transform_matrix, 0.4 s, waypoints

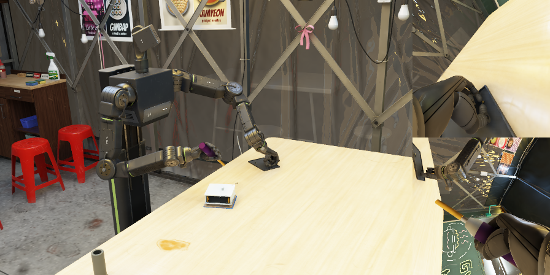R 516 -85 183, 91 16 -39, 15 74 65, 0, tips 13 37 101, 18 42 104, 5 37 101, -10 40 102, -23 38 90. L 562 325 -1, 0 0 -100, -49 -87 -1, 1, tips 15 -29 89, 16 -49 90, 5 -37 57, -8 -33 52, -17 -33 47. Base. Camera 1445 -1531 837, -54 78 -31, 83 55 -5
right matrix: -0.392 0.152 0.907 0.516 0.651 0.742 0.157 -0.085 -0.650 0.653 -0.390 0.183; gripper: 0.000; thumb: 0.013 0.037 0.101; index: 0.018 0.042 0.104; middle: 0.005 0.037 0.101; ring: -0.010 0.040 0.102; little: -0.023 0.038 0.090
left matrix: 0.869 -0.494 0.003 0.562 -0.494 -0.869 0.004 0.325 0.000 -0.005 -1.000 -0.001; gripper: 0.001; thumb: 0.015 -0.029 0.089; index: 0.016 -0.049 0.090; middle: 0.005 -0.037 0.057; ring: -0.008 -0.033 0.052; little: -0.017 -0.033 0.047
base: 0.000 0.000 0.000

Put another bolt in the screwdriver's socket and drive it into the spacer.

right matrix: -0.391 0.153 0.908 0.516 0.652 0.742 0.156 -0.086 -0.650 0.652 -0.390 0.184; thumb: 0.015 0.062 0.088; index: 0.016 0.019 0.091; middle: 0.004 0.035 0.100; little: -0.023 0.037 0.090
left matrix: 0.874 -0.486 0.005 0.562 -0.487 -0.874 0.005 0.325 0.002 -0.007 -1.000 -0.001; gripper: 0.005; thumb: 0.014 -0.027 0.091; index: 0.015 -0.051 0.092; middle: 0.005 -0.037 0.062; ring: -0.008 -0.034 0.055; little: -0.017 -0.033 0.050
